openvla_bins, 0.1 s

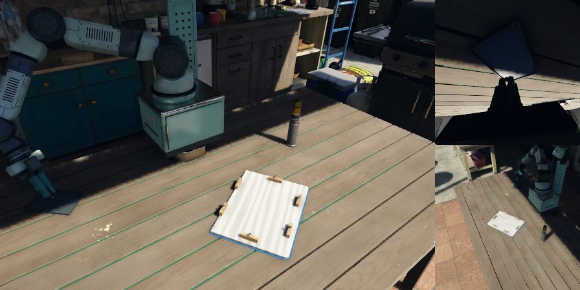R -521 143 943, 47 84 27, 44 -49 76, 6. Camera 697, 1 -84 -55

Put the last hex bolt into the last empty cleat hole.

145 128 122 131 123 135 0
